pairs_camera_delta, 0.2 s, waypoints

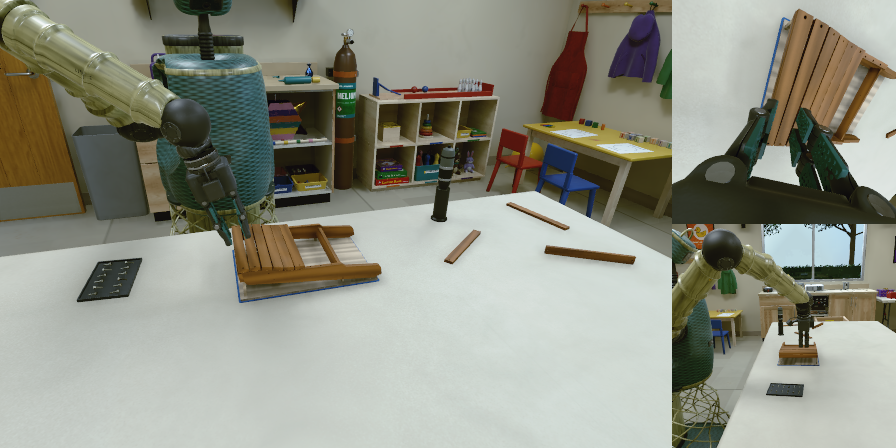R -209 11 842, 26 82 50, 92 -36 12, 28. Base. Camera 517, 2 -89 -45

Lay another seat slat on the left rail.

position x=+1 y=-5 z=-3 rotation rx=+0.0 ry=-0.1 rz=+0.0
